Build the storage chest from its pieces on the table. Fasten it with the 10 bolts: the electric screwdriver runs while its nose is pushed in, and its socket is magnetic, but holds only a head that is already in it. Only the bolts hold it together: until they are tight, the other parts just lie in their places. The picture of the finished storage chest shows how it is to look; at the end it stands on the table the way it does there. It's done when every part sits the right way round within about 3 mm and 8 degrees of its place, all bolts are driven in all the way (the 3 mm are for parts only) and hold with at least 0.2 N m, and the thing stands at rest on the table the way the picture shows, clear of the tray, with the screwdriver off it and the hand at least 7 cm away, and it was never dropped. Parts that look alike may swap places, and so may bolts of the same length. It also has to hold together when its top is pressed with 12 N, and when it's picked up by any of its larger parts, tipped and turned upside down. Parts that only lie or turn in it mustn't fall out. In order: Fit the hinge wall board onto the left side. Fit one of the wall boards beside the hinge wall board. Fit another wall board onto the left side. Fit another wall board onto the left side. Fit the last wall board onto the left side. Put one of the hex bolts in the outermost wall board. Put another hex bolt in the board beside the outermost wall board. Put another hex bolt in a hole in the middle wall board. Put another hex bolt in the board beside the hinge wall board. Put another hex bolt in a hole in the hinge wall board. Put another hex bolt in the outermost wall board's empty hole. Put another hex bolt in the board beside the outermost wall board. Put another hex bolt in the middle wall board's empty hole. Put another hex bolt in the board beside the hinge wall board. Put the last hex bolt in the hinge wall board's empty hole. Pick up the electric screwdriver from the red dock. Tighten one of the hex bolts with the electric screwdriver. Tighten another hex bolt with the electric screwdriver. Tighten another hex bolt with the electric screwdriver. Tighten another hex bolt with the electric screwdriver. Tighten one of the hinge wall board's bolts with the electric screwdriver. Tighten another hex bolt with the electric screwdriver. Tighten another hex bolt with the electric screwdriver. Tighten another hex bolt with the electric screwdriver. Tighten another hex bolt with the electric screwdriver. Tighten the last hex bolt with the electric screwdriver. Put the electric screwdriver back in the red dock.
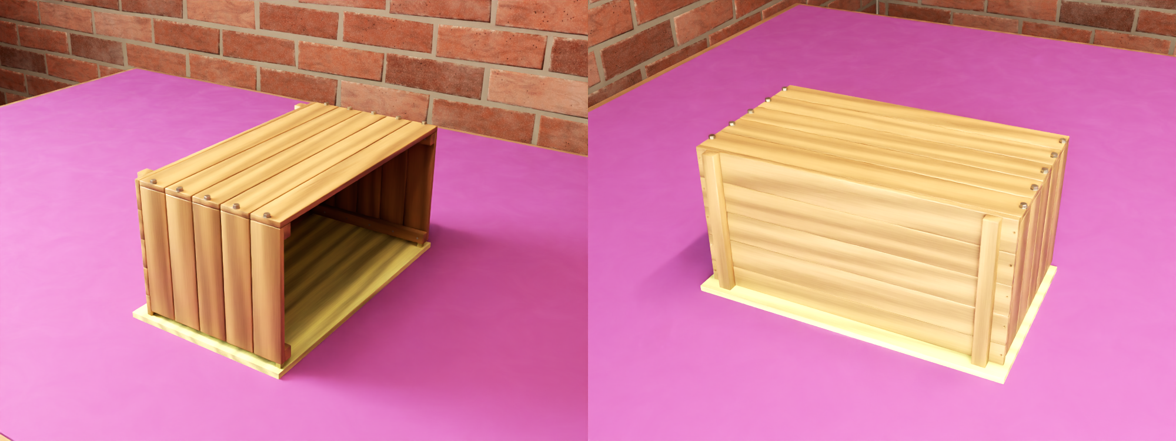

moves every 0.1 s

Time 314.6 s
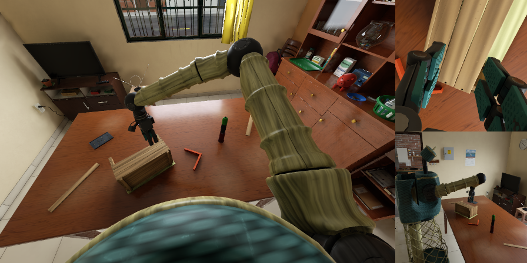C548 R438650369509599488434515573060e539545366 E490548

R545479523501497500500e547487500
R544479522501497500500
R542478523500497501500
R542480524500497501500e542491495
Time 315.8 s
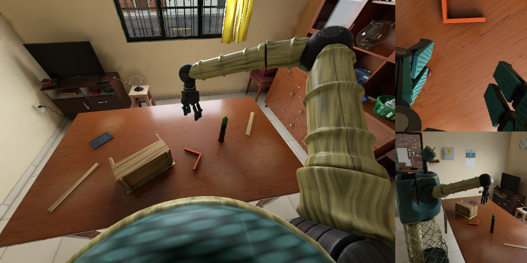C548 R496632399506599491424511564072e594536359 E490548

R547496524501497500500
R547498523501497501500e533507488
R546499522501497501500
R546501522501497500500e529508488
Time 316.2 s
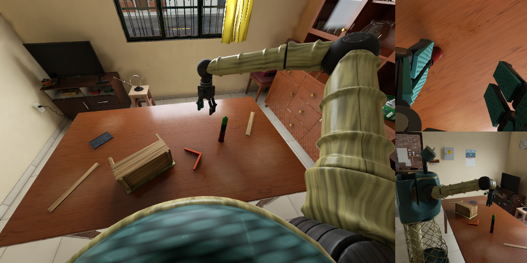C548 R516631410505600493421508560072e609539354 E490548

R546501522501496500500
R545504522501496500500
R545506523501497500500e523510490
R545509522501497500500
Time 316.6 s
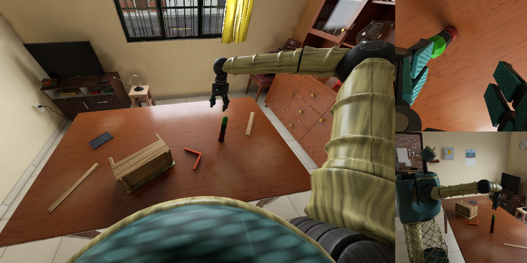C548 R536633420505600494417507556072e621542349 E490548

R546511521501497501500
R546513521501497501500e521513490
R544515520501497500500
R544519521501497500500e514515494
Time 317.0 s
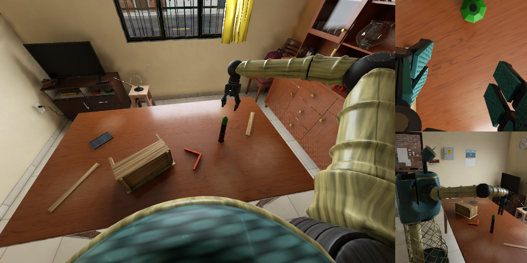C548 R556640429503600495415506552072e629548345 E490548

R544521523501497500500
R542523523502497501500
R540525523502497501500e507518498
R539526522501497500500
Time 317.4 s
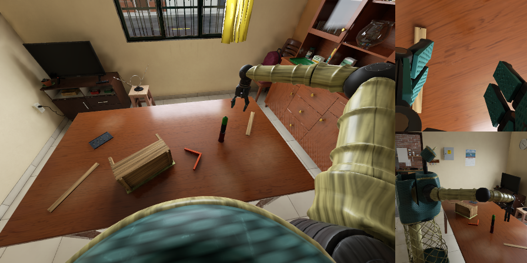C548 R574649440502600496412504548072e633554344 E490548

R537527522501497500500
R537527521502497500500e502518502
R538529519502497500500
R537530519502497501500
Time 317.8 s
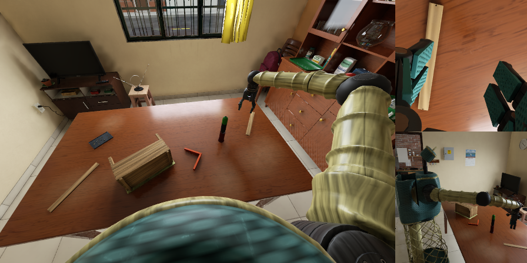C548 R591662449501600498410502544072e633563345 E490548

R534531519502497501500
R533530517502497500500e496522505
R533529515502497500500
R529527514501497500500
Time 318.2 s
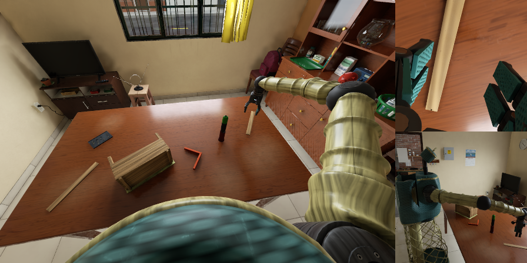C548 R606673456500600499408500540072e631570347 E490548

R525525515501497500500
R518523512
R512520508502499500500
R507514504
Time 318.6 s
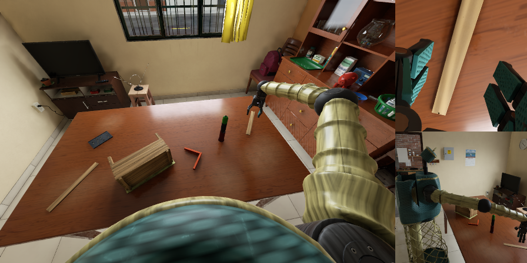C548 R613682461499600500407500537072e627578350 E490548

R503510502
R500506501
R499503500
R499501500
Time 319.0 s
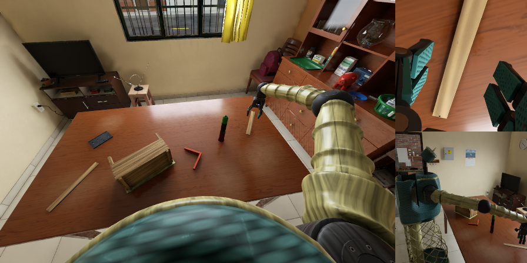C548 R614686461500600500407499537072e626580351 E490548

hold
hold
hold
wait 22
R499500499500500500471
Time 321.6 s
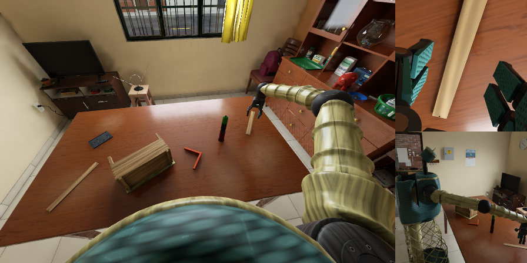C548 R614686461500600501407499537072e626581351 E490548

R500503499
R500508499
R499516499
R499522499
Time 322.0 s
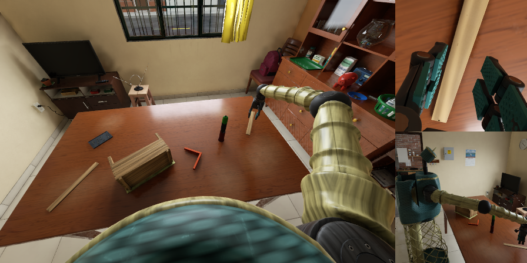C548 R614690461500600500407499537043e625583352 E490548

R500524499
R501523498
R500519499
R499514500
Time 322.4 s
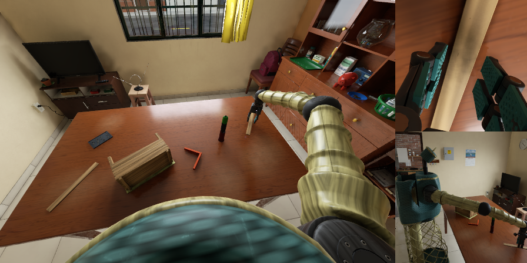C548 R614700461499600500407499537043e621589353 E490548

R499511500
R500508500
R500505500
R499503499
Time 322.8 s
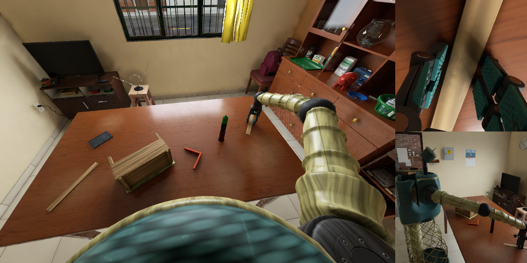C548 R615704461499600500407499537043e620591354 E490548

hold
hold
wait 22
R499500499
R499499499500500500484
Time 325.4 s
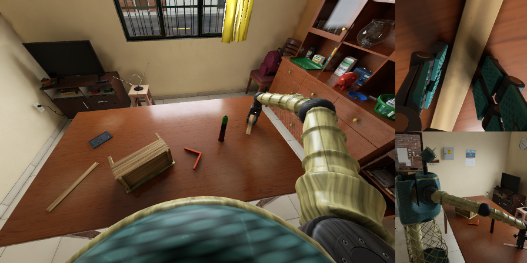C548 R614704461500600500407500537043e620591354 E490548

hold
hold
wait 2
R500499499500500500496
hold
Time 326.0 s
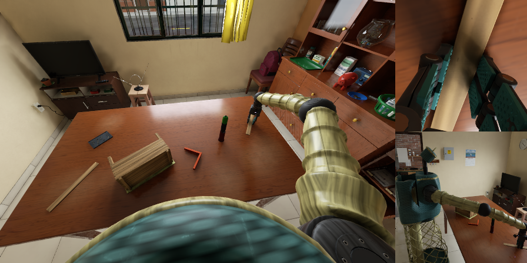C548 R614704461500600500407500537031e620591354 E490548

hold
R499499500
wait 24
R499497500
R497493500
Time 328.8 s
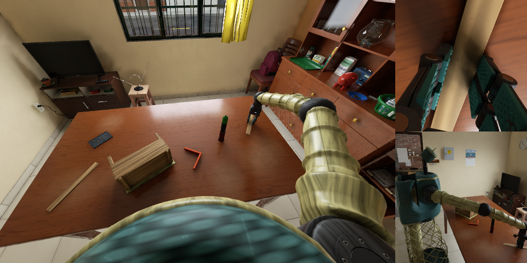C548 R614703461500600500407500537031e620591354 E490548

R491486500500501500500e505492498
R484478499
R475471498500502500500
R467466498500503500500
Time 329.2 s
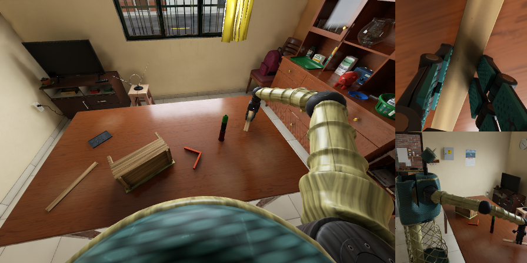C548 R608694461500600501408500539031e622583353 E490548

R460466499499503500500e498477502
R458466500499503500500
R457467500499503500500
R456466499500503500500
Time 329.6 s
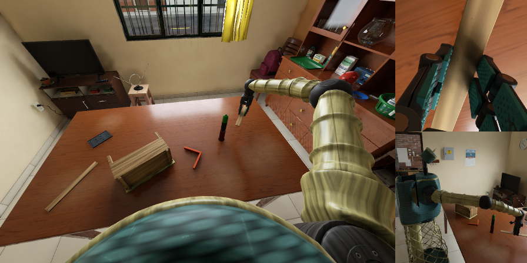C548 R588677460500600501410500544031e620572354 E490548

R455467498500503500500e491481505
R454468498499503500500
R454472498499503501500
R453476495500503501500
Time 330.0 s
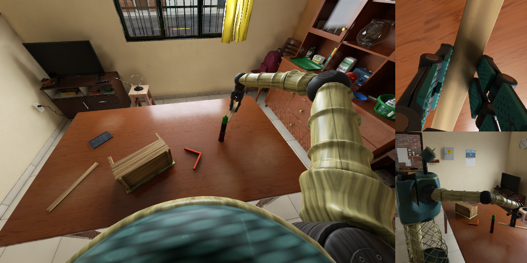C548 R571668459500600500412500547031e615566357 E490548

R454475494500503500500e487485505
R454474492500503500500
R454475491500503500500
R454477492500503500500e482486506
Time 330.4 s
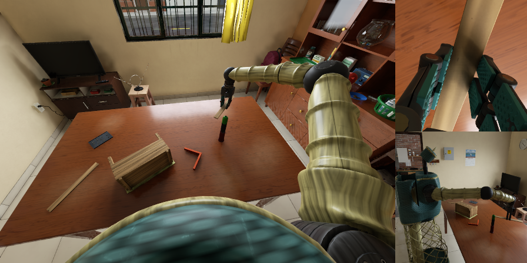C548 R549656456500600501415500552031e609558359 E490548

R453479491499503500500
R451482488499503500500
R449483486500503500500e480487506
R448487483500503500500
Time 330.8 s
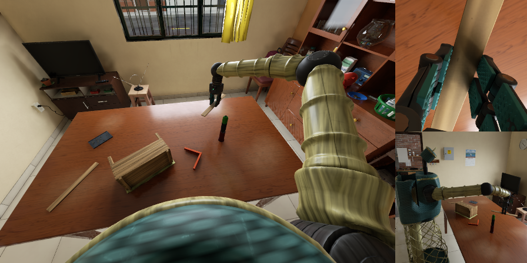C548 R528649450500600500417500556031e600552361 E490548

R449489483500503501500
R451493482500503501500e478493505
R452494481500503500500
R451495478500503500500e476493505
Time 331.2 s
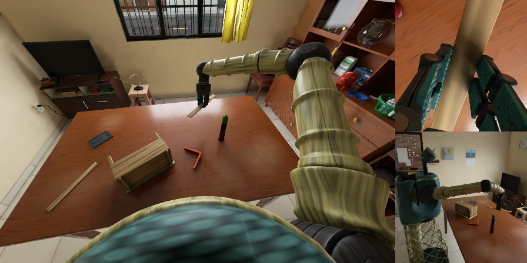C548 R507645442500600500420500560031e590547363 E490548

R450494477500503500500
R449499475499503501500e473495506
R450501475499503501500
R452502472500503500500e473495504
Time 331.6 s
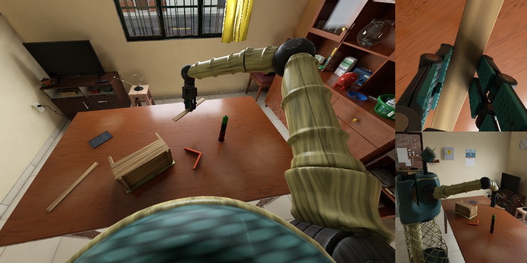C548 R485645431500600500423500563031e578545365 E490548

R453501472500503500500
R454501472500503500500e472497503
R454503472500503500500
R455505471500503500500
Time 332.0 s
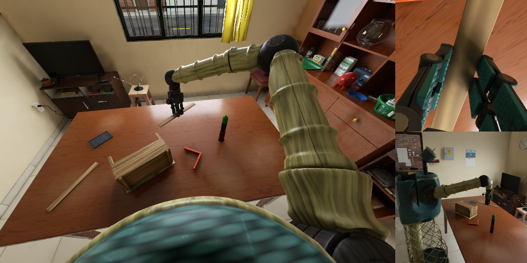C548 R468646420500600500425500567031e565543367 E490548

R456505470500503501500e470499501
R457506469500503501500
R459507468500503500500e470500501
R460505467500503500500
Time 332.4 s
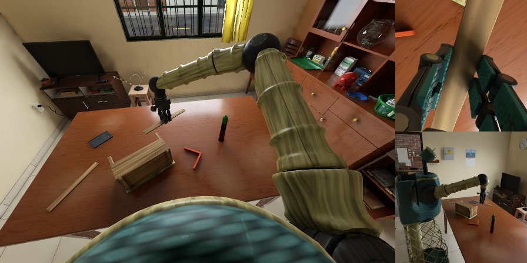C548 R448650405500600500429500570031e552543367 E490548

R461506465500503500500
R464506463500503500500e471499497
R465506463500503501500
R465508462499503501500
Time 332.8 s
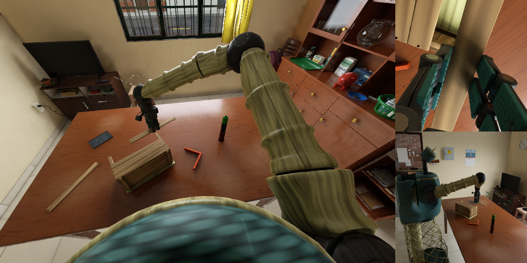C548 R434652391500600500432500573031e539541366 E490548

R465509462499503500500e468501495
R465510461500503500500
R467510463500503500500e469503494
R471510466500502500500
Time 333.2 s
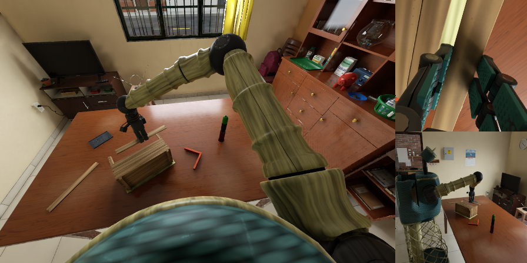C548 R418657373500600500436500577031e525542363 E490548

R477512472500502501500
R483511479
R489510485500501500500
R493509490e492507499
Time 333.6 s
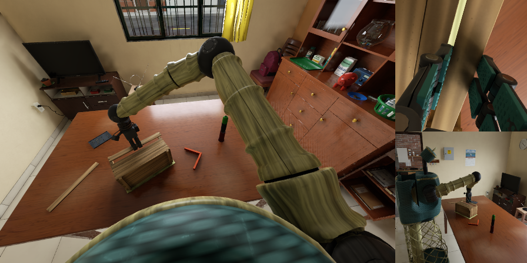C548 R411662364500600500437500578031e515543360 E490548

R496507495
R498505499
R500503500
hold
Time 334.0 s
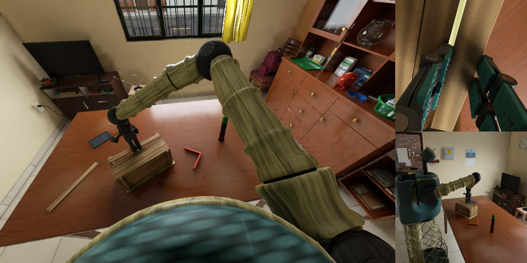C548 R410663364500600500437500578031e514545360 E490548

hold
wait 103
R500500499499500499500
R500501499496500497500
R499502500493500494500
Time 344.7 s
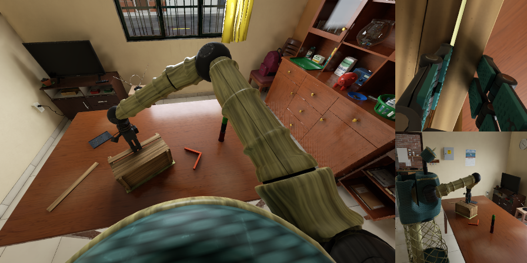C548 R410664364503600496437505578031e513546361 E490548

R499503501490500492500
R499503501490500492500
R499503500493500494500
R500502499496500497500
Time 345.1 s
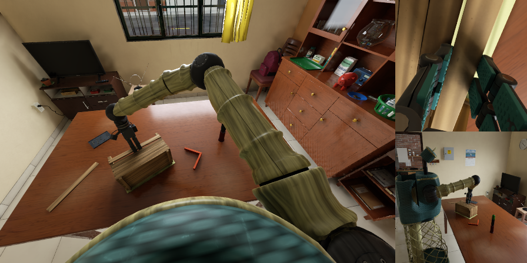C548 R410665364513598484439520576031e509554361 E490548

hold
hold
R501500500
hold
R500500500
